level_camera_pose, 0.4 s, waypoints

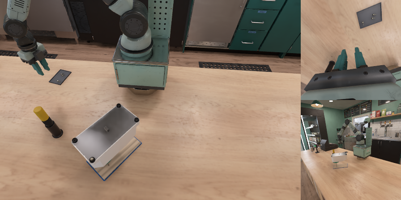R -501 574 639, 1 100 0, 43 0 90, 26. Camera 756, 1 78 63, 100 -1 0
R375644410501600500543500590026

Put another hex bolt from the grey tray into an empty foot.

R364672434500600500519500598030
